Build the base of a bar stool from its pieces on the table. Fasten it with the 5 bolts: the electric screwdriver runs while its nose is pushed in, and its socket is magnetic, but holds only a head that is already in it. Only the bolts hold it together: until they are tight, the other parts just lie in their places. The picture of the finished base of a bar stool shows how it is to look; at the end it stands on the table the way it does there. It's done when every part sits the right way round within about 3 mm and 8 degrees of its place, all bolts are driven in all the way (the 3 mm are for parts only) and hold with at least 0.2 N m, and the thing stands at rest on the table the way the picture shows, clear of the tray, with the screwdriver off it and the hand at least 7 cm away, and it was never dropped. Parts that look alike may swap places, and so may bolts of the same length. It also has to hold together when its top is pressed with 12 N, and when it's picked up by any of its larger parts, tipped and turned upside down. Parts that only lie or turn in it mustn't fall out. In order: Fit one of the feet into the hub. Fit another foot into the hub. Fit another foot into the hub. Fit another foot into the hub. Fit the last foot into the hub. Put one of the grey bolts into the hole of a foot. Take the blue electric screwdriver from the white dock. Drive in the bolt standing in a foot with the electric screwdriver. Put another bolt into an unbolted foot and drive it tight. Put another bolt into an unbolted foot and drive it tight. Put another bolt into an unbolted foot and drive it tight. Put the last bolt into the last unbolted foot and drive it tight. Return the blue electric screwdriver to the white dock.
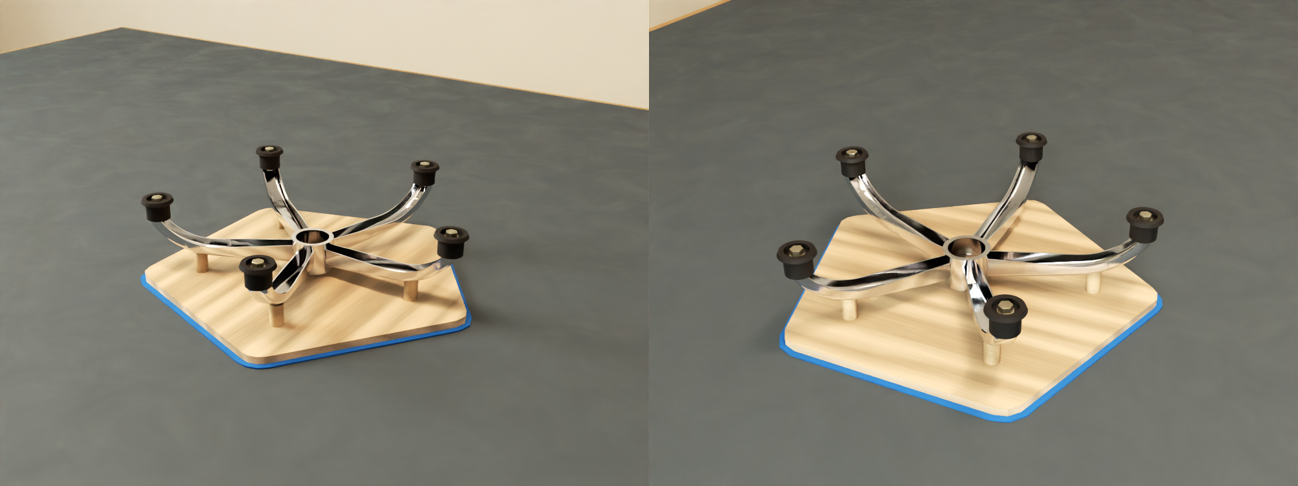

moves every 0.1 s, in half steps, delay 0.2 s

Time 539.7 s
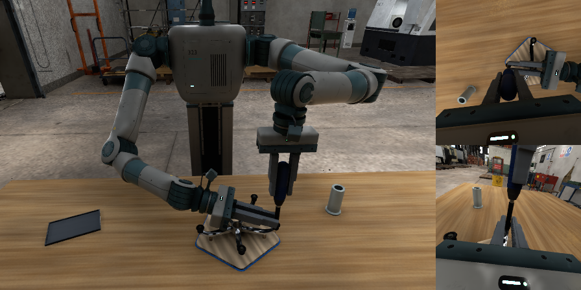C527 R541626380596523484484500401015e414609448 L540603380500600500400500498031e606546433

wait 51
L500506500
L500496500
L500482500
L500470500
R498512504 L506454504
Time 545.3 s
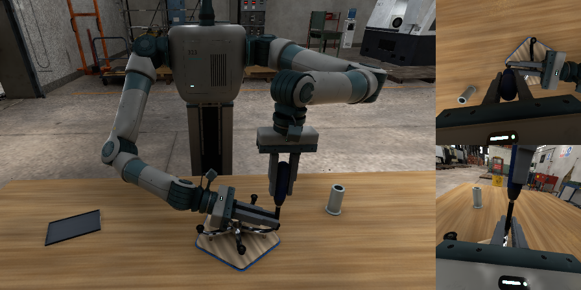C527 R541626380596523484484500401015e413610448 L540602379500600500400500498031e605546433

R498502506502500504504 L518428510
R496484506 L544424525e538458520
R494464506500500504520 L574432541e566444541
R474444510500500510500e452452469 L599444557
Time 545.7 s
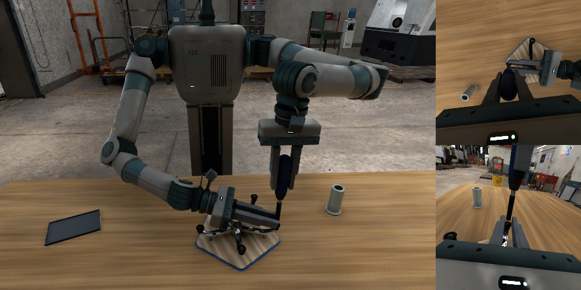C527 R541626380596523484484500401020e412609448 L542595380500600500400500498031e608541434

R442436519500500518500 L611454567e595462571
R408450533500498528500e386420463 L613460571
R381466541502498536500 L613460569e587478581
R367484548501496542500e380412485 L611468569
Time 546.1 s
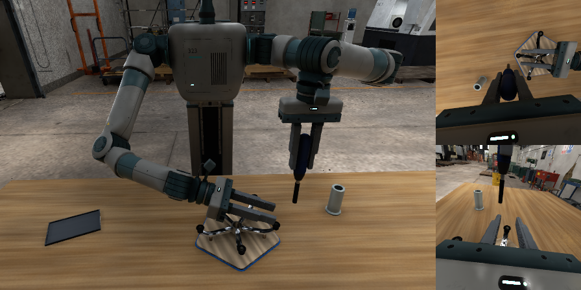C527 R533617382594531484484499401040e401598444 L560585390499600499400499498031e624534446

R365490550503496544500 L613474567e579488589
R365496552503496546500e402422501 L613488567
R365496550503496546500 L613494561e567496593
R363500550503496546500e420428507 L599516555
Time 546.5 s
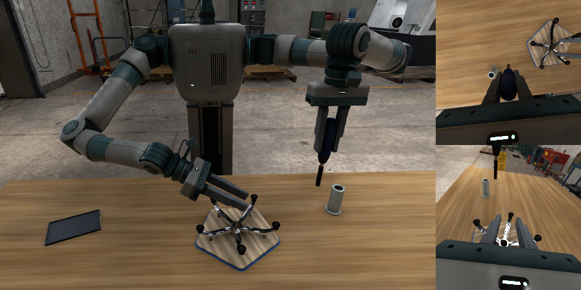C527 R515616389585550485485496401040e382583443 L577581400499600500400499498031e638533461

R365498550503494546500 L577534543e543508571
R363500550505494546500e436432511 L550558531
R363494548505494546500 L526568516500500498500e516518528
R361496550505494546500 L508580506
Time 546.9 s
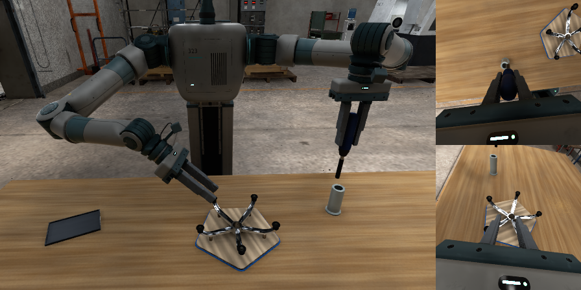C527 R493615397570570487488494401040e369570445 L593585408499600500400499498031e646535474

R361492550505494546500 L500580502
R361494552505492546500 L498580502
R361492552507492546500 L498576506
R361492552507492546500 L498562506
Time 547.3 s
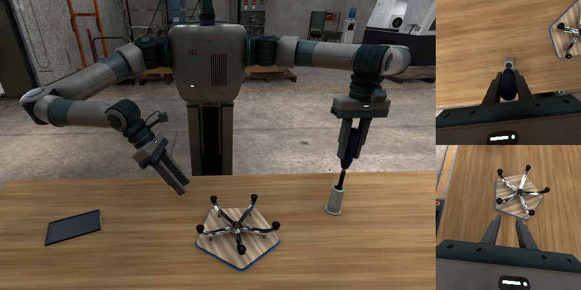C527 R471615404550586491492494400040e359560449 L595598409500600500400500498031e647540476

R361492552507494546500 L498548506
R365492550507494544500 L498528504
R369490546507494542500e472456524
R385490543508494538500 L498502502
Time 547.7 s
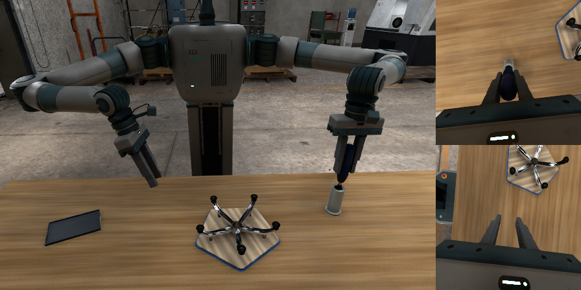C527 R446613413525597495497496400040e352552454 L595609410500600500400500498031e647543477

R404488537506494534500
R426490531506496526500
R444492523504496520500
R464494516
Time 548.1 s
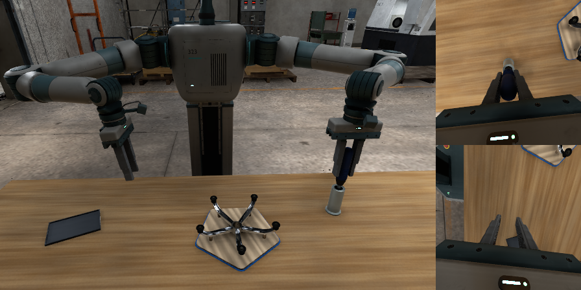C527 R429612419506600498501498400040e348547458 L595610410500600500400500498031e647543477

hold
hold
hold
hold
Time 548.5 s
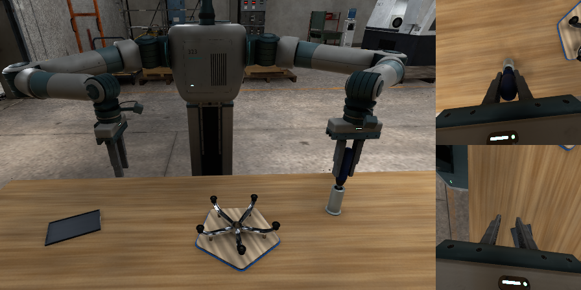C527 R424611421501600499502499400040e347546459 L595610410500600500400500498031e647543477

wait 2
L498498502
L498504502
L498508502
L500512502
L500512502
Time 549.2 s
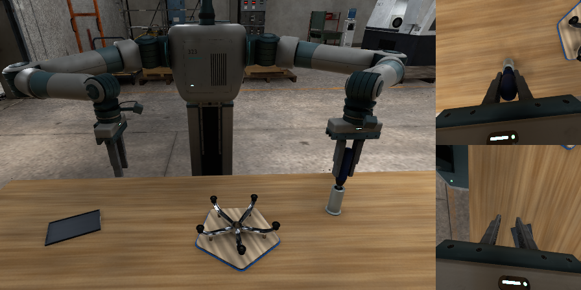C527 R424611421501600499502499400040e347546459 L594611410500600500400500498031e647544477

L500512502
L500510502
L500510502
L500510502
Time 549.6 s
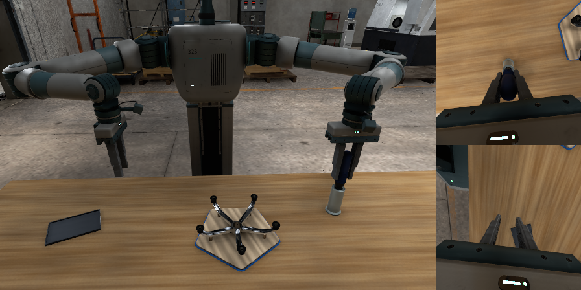C527 R424611421501600500502499400040e347546459 L595614410500600500400500498031e647545477

L500510502
L498506502
hold
hold
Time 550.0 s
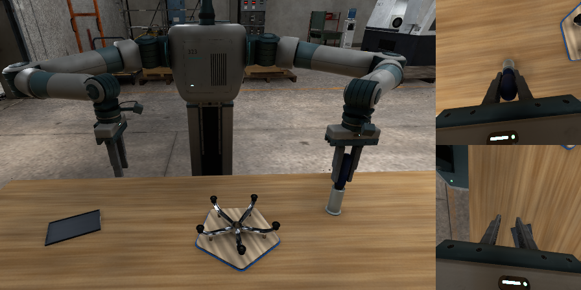C527 R424611421501600500502499400040e347546459 L595616410500600500400500498031e647545477

hold
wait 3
L500500502500500500525
hold
hold
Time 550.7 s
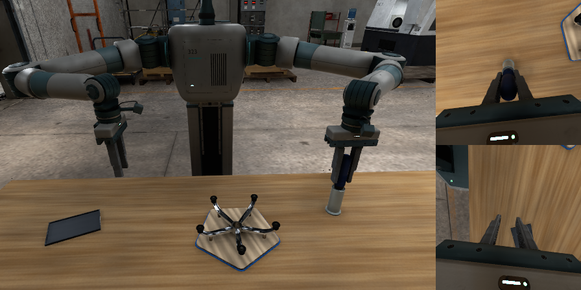C527 R424611421501600500502499400040e347546459 L595616410500600500400500498051e647545477

hold
L500490502
L500468502
L500440502
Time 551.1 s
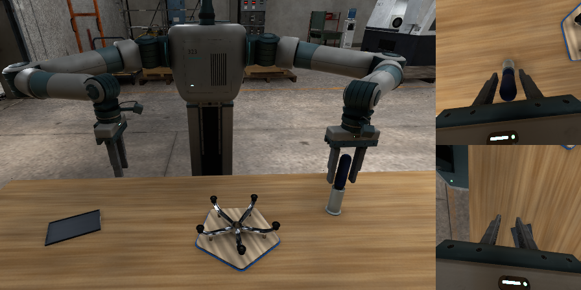C527 R424611421501600500502499400040e347546459 L595616410500600500400500498056e647545477

L498408500
L498384500
L496372504
L488376508e494454484
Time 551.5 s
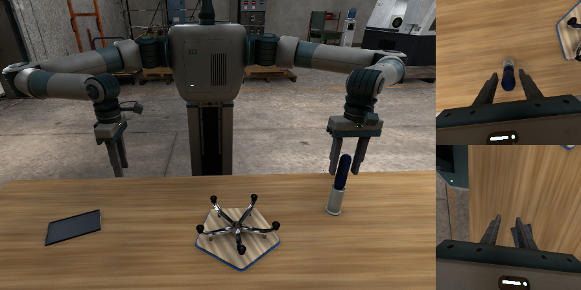C527 R424611421501600500502499400040e347546459 L595604409500600499400500498056e647542477

L468396516
L446424519
L432458523
L434482521
